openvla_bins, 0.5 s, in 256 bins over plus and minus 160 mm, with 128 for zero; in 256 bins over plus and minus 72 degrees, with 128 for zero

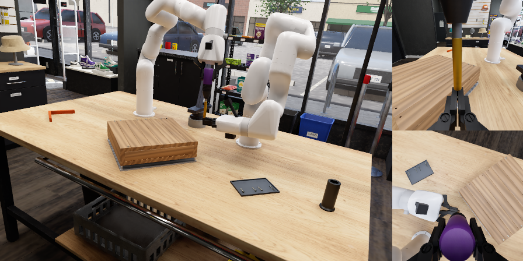R 49 -224 1147, -15 99 -8, -98 -13 16, 36. L 52 -37 1200, -90 -15 41, 44 -27 86, 2. Camera 522, 9 -94 -34

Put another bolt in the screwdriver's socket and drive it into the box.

128 128 128 128 128 128 3 128 128 128 128 128 128 16
